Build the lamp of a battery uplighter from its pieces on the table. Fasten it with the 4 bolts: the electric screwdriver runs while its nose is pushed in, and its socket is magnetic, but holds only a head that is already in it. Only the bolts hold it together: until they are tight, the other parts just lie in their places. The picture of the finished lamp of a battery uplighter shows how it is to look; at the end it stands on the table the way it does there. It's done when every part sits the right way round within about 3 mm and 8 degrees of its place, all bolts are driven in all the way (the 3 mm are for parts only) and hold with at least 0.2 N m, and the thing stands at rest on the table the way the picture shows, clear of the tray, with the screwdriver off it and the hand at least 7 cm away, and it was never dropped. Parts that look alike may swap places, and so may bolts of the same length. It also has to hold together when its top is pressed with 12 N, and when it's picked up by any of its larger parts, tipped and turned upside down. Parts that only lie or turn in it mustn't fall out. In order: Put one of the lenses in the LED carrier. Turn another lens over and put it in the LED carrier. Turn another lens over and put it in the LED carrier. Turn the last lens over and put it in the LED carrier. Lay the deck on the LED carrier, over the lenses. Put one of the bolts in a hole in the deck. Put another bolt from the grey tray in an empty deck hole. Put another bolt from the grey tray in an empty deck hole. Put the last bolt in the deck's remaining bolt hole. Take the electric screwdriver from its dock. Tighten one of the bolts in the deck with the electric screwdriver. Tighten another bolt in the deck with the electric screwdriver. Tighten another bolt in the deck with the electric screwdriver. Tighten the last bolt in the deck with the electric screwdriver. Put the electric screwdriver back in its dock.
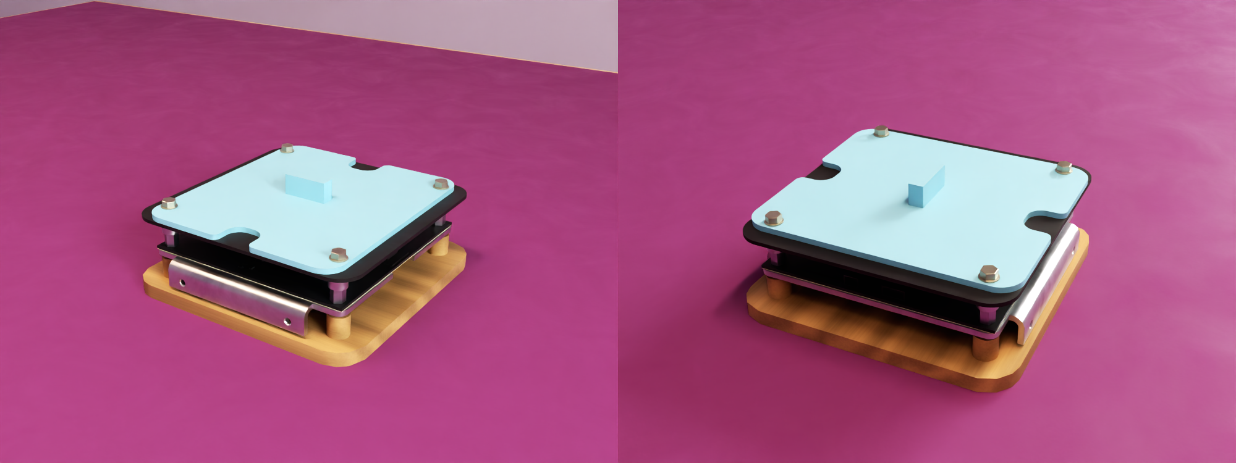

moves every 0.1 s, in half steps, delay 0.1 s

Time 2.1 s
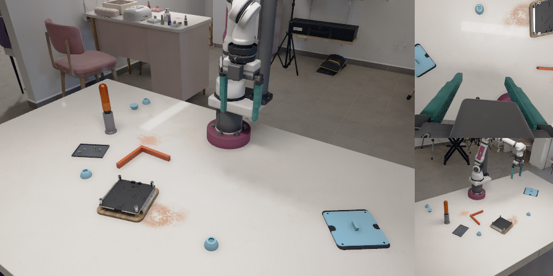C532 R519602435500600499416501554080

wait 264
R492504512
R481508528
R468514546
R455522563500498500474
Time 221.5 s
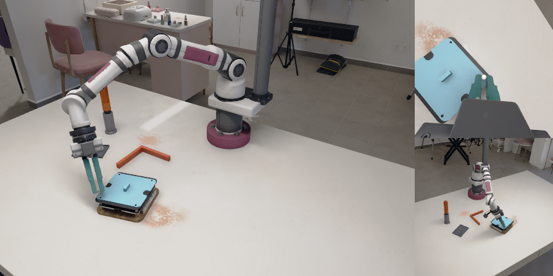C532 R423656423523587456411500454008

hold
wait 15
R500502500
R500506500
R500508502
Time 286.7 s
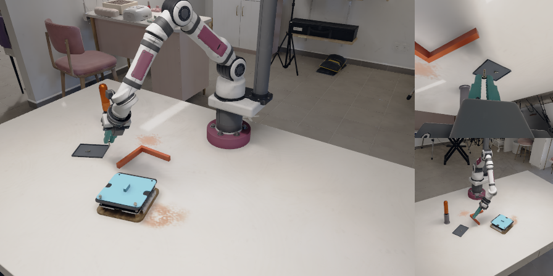C532 R416653483457581540416480449008

R541496458524480518500
R541494458522480518500
R544492460521480516500
R542492460523482516500
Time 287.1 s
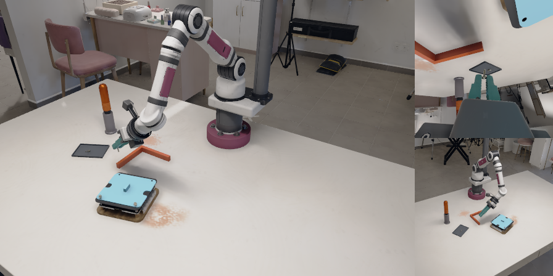C532 R425652474439565545428479433008

R541494458524482518500
R543496456524480518500
R543496456524480518500
R541496456524482518500
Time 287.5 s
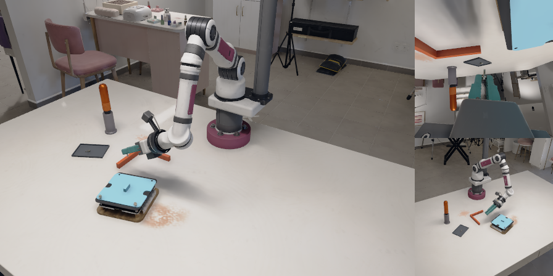C532 R434650465425548545442483420008

R543496456524482518500
R543498456524480518500
R540500454524480518500
R542502454522480518500
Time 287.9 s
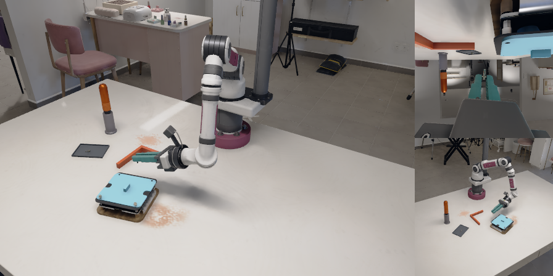C532 R444649455413529540456491411008

R546504453519482517500
R539510458514488510500
R529518468507494505500
R515524483
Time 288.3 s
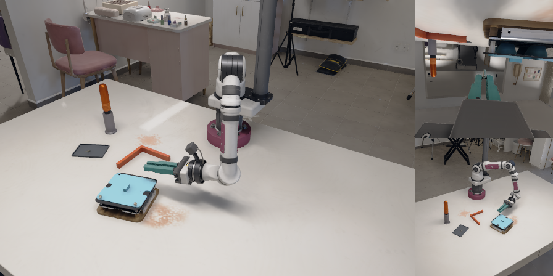C532 R453650445406513532468500405008

R505526495
R500518500
hold
hold
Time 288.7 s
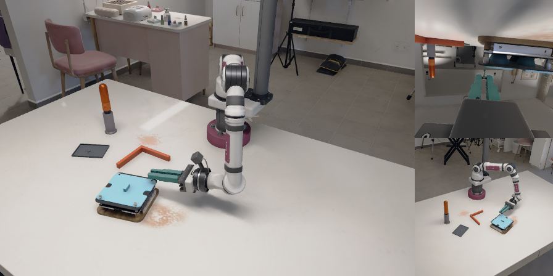C532 R455655443406512531469500405008

hold
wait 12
R500502498
R500504498
R500506498
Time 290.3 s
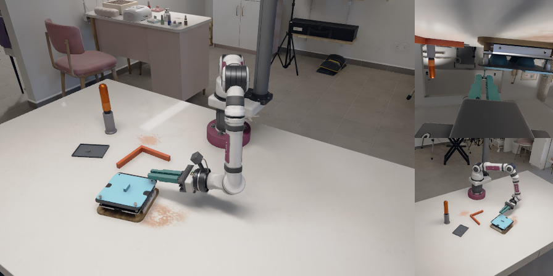C532 R455655443406512531469500405008

R500506498
R500506500
hold
hold
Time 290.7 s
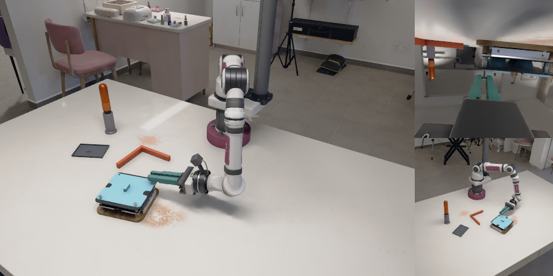C532 R455656442406512531469500405008

hold
hold
hold
hold
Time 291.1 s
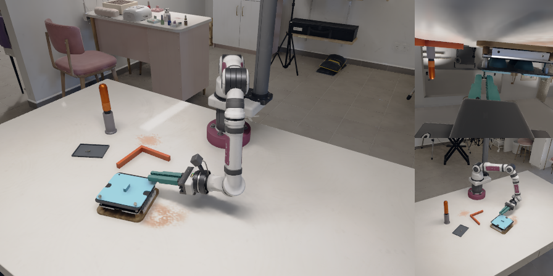C532 R455656443406512531469500405008

hold
hold
hold
hold
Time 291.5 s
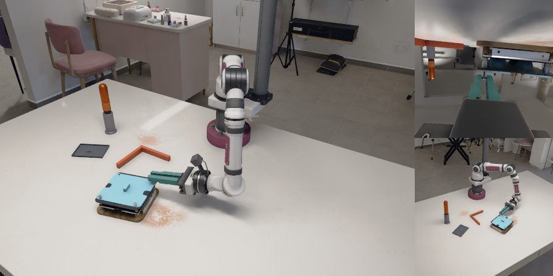C532 R455656443406512531469500405008

R500504500
R500508500
R500506500
R500502500
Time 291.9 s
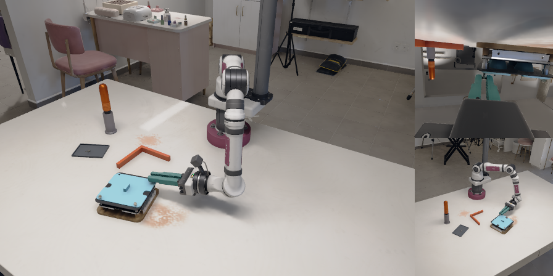C532 R455657443406512531469500405008

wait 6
R500500500500500500514
R500500500500500500509
hold
hold
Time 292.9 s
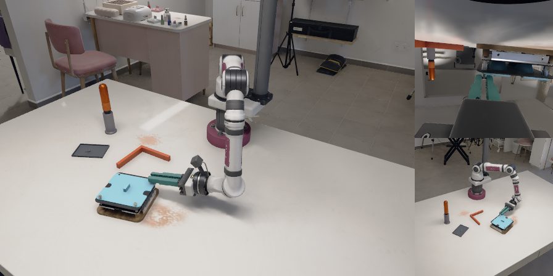C532 R455658443406512531469500405015

hold
hold
hold
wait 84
R500494500
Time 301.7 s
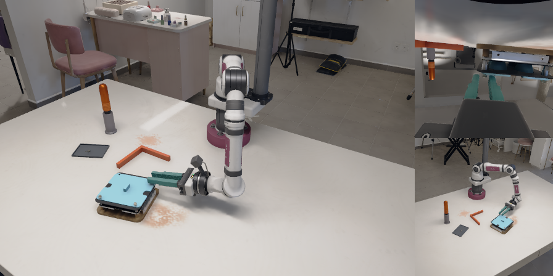C532 R455658443406512531469500405017

R500480500
R496470509
R485472529500500498500
R473478552499498494504
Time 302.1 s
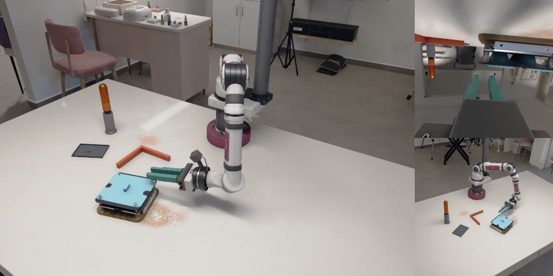C532 R454653444406513531469500405017

R463486574498496488500
R455494587497494484500
R447500591497494482500
R441504590496496480500
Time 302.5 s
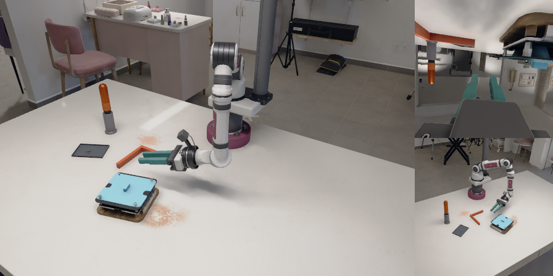C532 R445651460406522526474501404021

R436506587496496478500
R433506581496494478500
R428506572496494480500
R420506565496494480500
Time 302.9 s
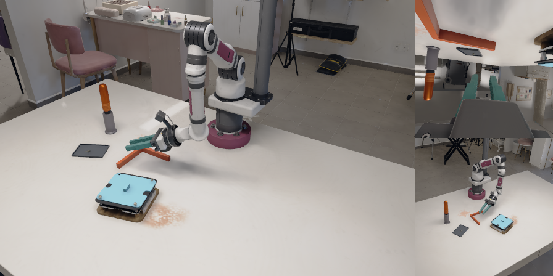C532 R431652478410538521478502402021

R413506558494494481500
R408508551494494479500
R405512546496494478500
R406518539496492480500
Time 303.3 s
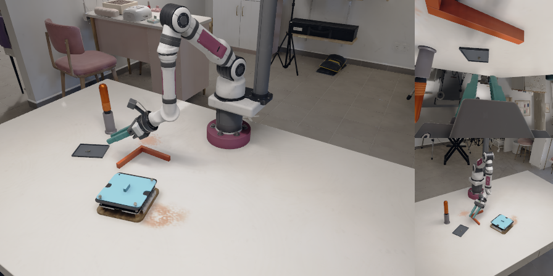C532 R412654490416552515483502401021

R408526531495492483500
R417534525495494485500
R435542520498496488500
R457544512499496494500
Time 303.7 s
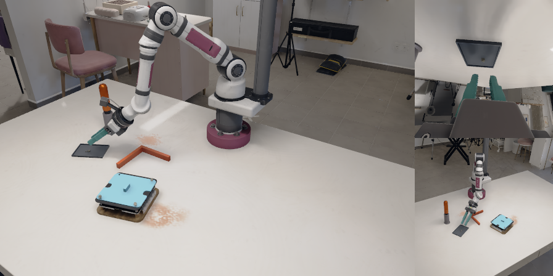C532 R393660496423563510487501401021

R479540506
R490530502
R496514501500500500500
R500504500
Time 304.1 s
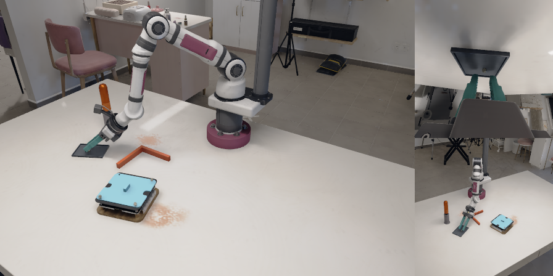C532 R389668498424564509489501401021

hold
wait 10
R500502500500500500492
R498508500
R498512500
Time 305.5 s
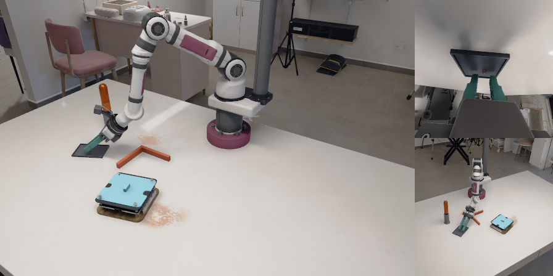C532 R389668497424564509489501401016

R500514500
R502510500
hold
hold
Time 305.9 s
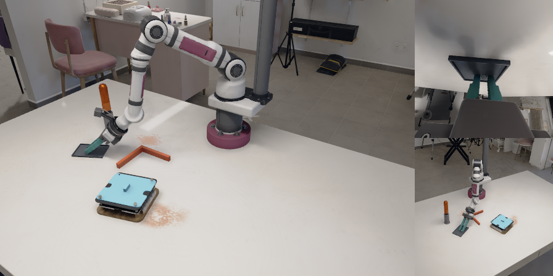C532 R389671497424564509489501401013

R500500502500500500487
hold
R500500500
hold
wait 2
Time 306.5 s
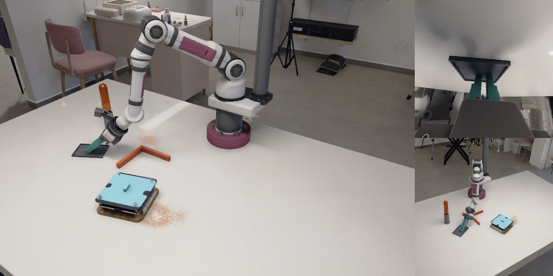C532 R389671498424564509489501401008

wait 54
R500488500
R502470500498502498500
R508458499493508495500
R516454497486518488500
R524460496481524485500
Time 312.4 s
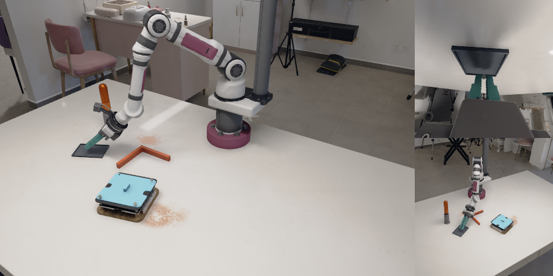C532 R390665497425566509486499401008

R530468495479526484500
R531476492478526482500
R533482490478526482500
R537486489478526482500
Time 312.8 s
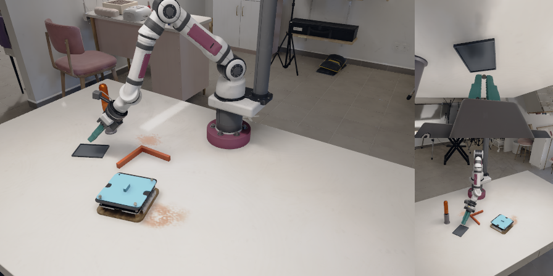C532 R396658496436576511468487406008

R537490489478526482500
R538492487476528482500
R540492485476528482500
R542494482476526480500
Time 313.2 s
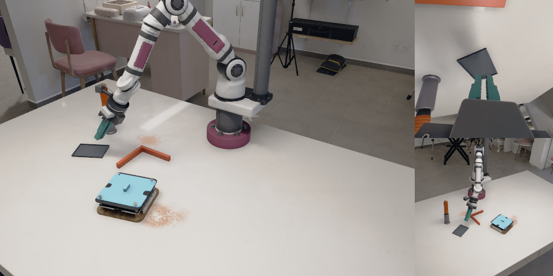C532 R404655494448585510448477418008

R541496480478526480500
R538498477478526482500
R538502475476526482500
R538502473476526480500
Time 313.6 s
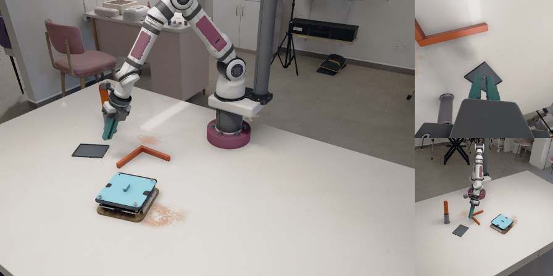C532 R412653489461592504430473434008

R535502469476526480500
R532502466476526482500
R530502466478526482500
R528502464478526480500
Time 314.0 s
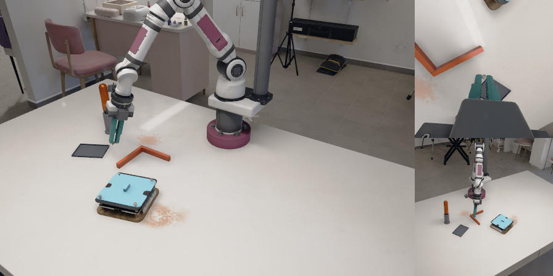C532 R420654483473596494415473454008

R525502459476526480500
R521502458476526482500
R519500458476526482500
R517500458476526482500
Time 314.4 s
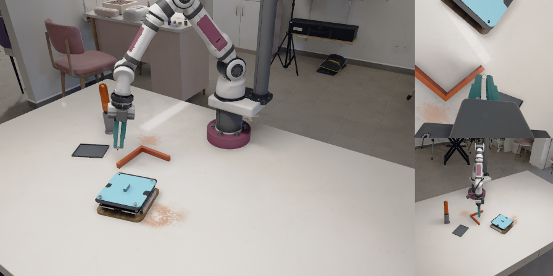C532 R425654474484597483405480476008

R515500457476526482500
R512500455476526482500
R510500455476526482500
R508500454476526482500
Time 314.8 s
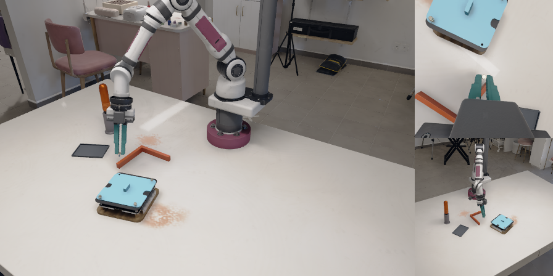C532 R428653465492595469400491497008

R506498452474526482500
R508500452477524484500
R507502450483520487500
R505510459490512492500
